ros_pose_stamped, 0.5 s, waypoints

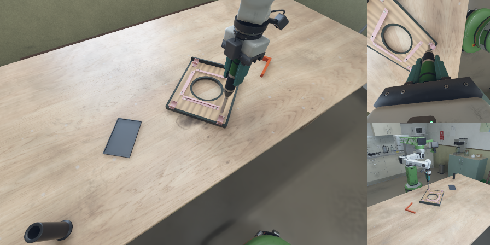R 726 -144 211, -5 3 -100, -100 -3 5, 31. Base. Head -31 59. Camera 500 160 544, 44 -27 -86, -52 -85 0
pose: {position: {x: 0.7265, y: -0.1438, z: 0.2113}, orientation: {x: 0.718, y: -0.696, z: -0.029, w: 0.006}}
gripper: {position: 0.0308}
base: {forward: 0.0000, left: 0.0000, turn_left: 0.000}
head: {pan: -0.546, tilt: 1.033}

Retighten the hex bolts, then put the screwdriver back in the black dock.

pose: {position: {x: 0.7267, y: -0.1426, z: 0.2005}, orientation: {x: 0.718, y: -0.696, z: -0.028, w: 0.006}}
gripper: {position: 0.0001}
